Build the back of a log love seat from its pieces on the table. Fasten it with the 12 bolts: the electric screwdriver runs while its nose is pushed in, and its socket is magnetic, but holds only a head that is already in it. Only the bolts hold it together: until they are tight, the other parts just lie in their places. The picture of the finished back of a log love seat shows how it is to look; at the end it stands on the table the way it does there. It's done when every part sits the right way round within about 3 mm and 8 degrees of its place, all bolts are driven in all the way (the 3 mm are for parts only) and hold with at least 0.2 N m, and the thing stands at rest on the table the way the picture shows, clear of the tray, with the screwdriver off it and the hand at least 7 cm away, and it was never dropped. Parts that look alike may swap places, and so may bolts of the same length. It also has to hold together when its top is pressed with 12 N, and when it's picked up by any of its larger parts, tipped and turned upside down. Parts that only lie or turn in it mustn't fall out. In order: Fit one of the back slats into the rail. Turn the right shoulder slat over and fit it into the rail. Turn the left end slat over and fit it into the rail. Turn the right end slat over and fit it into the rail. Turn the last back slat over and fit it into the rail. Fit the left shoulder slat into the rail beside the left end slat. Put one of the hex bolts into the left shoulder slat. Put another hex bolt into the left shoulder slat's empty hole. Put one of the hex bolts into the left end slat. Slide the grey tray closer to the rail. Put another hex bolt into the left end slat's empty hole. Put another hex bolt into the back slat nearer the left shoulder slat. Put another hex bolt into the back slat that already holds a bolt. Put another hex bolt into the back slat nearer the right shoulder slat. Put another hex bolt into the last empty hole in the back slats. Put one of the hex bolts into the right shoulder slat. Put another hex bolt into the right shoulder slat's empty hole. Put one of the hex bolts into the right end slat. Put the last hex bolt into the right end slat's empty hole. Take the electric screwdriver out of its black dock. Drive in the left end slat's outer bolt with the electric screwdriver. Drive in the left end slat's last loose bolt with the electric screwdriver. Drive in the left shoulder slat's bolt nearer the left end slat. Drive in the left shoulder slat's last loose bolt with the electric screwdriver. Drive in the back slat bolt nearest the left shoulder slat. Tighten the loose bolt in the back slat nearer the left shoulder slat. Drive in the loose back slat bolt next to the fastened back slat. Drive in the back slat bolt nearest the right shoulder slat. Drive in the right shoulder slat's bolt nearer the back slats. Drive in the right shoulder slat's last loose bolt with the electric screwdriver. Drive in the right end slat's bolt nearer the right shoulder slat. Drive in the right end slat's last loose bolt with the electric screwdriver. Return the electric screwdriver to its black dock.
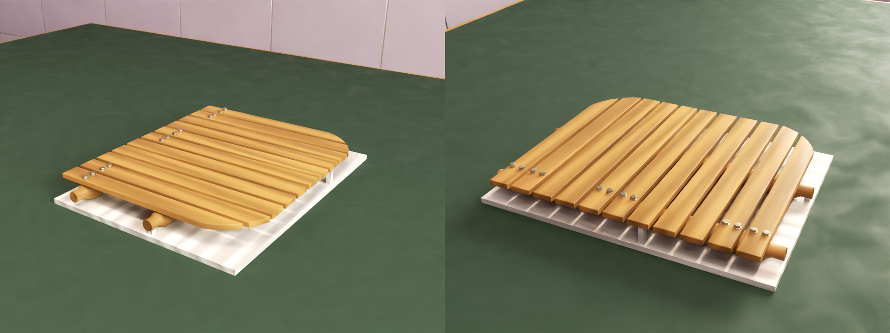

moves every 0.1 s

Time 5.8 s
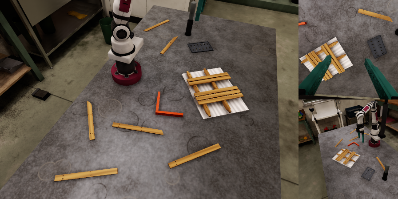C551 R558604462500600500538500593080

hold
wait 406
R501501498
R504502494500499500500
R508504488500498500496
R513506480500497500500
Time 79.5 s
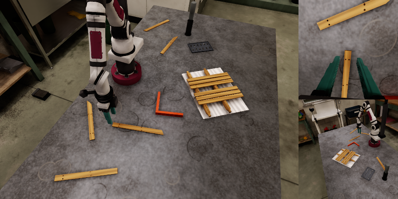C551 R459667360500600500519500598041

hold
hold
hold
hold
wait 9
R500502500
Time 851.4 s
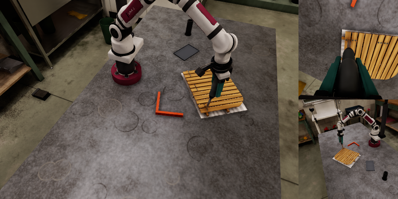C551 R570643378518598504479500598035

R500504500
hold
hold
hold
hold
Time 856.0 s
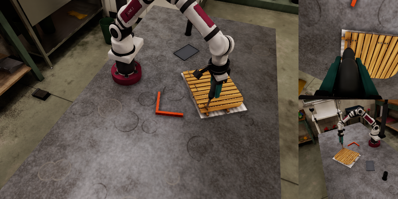C551 R569644378522597506479499598034

R492500496502500497500
R492501496502500496500
R492502496502500497500
R493502496501500497500
R492502497501500497500
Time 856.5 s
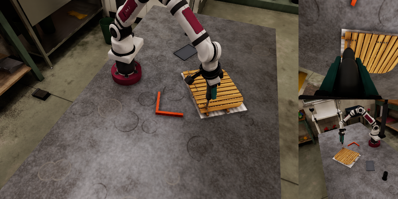C551 R566644376533594511479495598034

R492502497501500497500
R492502497501500497500
R493502496502500497500
R493502496502500497500
R492502496501500497500
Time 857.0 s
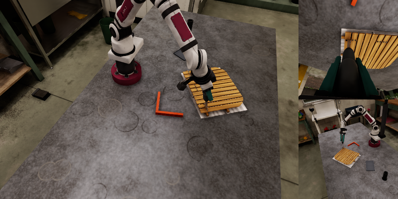C551 R562644374543589517478492597034

R493502496501500497500
R493502496501500498500
R494502496501500498500
R494502496501500498500
R495502497500500498500
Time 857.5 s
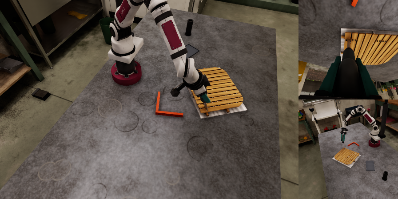C551 R559645373551583521477489597034

R497501498499500499500
R499499499499500501500
R500496499499501501500
R500493500
R500489501500500500500
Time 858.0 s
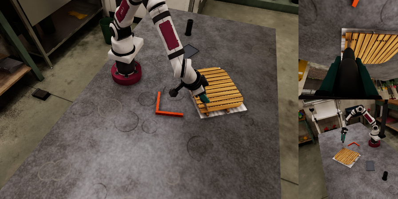C551 R559644372552583521478490597034

R501486501500500501500
R503486501499500503500
R507490502497500506500
R511494503495500509500
R513494505494500512500
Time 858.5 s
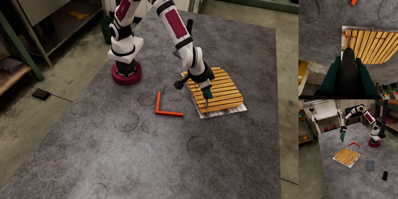C551 R562638373544588517478492597034

R516492506493500514500
R518492505492500514500
R517492504493500513500
R513493503494501510500
R509495502496501507500
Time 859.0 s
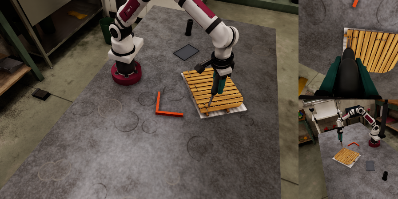C551 R570635376520598505480499598034

hold
R501499500
hold
hold
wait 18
R500500500
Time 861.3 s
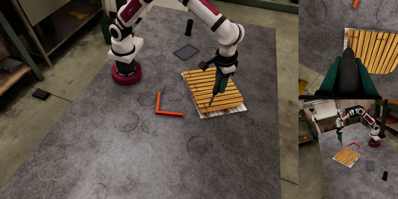C551 R571634376518598504480500598034

R500503500
R499506499
R499510499
R499512499
R499510500
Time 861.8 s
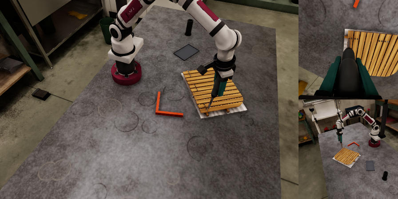C551 R571639376518598504480500598034

R499507500
R499505500500500501500
R499504500
R500503500
R500502500
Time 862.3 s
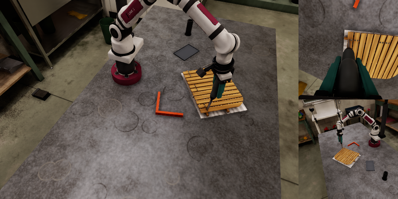C551 R570642376517598504480500598034

hold
R500502500
R500503500
R500503500
R500503499
R500503499
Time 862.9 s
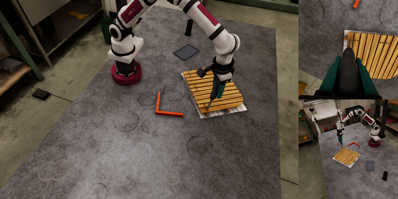C551 R571642376517598504480500598034

R500504500
R500504500
R500504499
R499505499
hold
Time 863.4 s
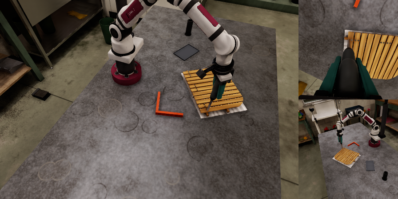C551 R571643375518598504480500598034

hold
hold
R500504500
hold
R499504500
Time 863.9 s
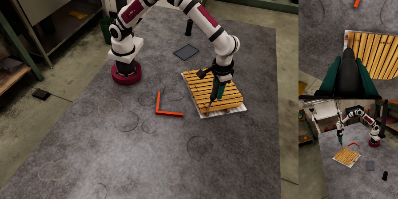C551 R571643375518598504480500598034

R499504500
hold
hold
hold
hold
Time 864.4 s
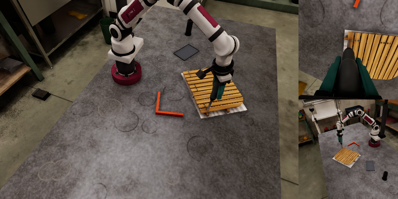C551 R571644375518598504480500598034

hold
hold
R499504500
hold
R499504500
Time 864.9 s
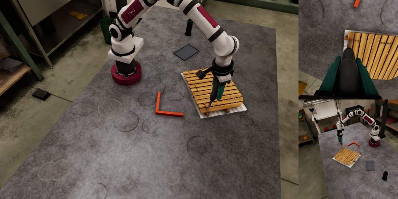C551 R571644375518598504480500598034

hold
R499505500
hold
hold
hold
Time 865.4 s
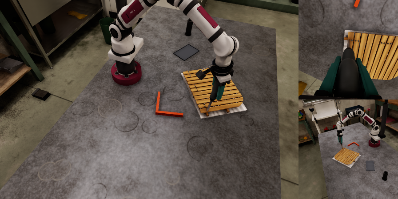C551 R571644375518598504480500598034

hold
hold
hold
R500504500
hold
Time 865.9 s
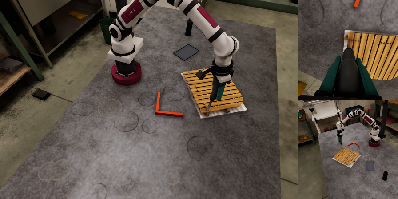C551 R571644375518598504480500598034

R499505500
hold
hold
hold
R499505500
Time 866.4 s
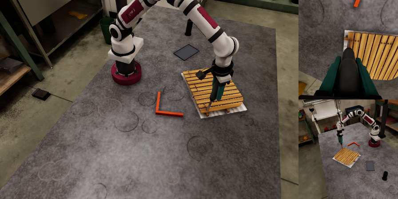C551 R571644375518598504480500598034

hold
hold
hold
hold
hold
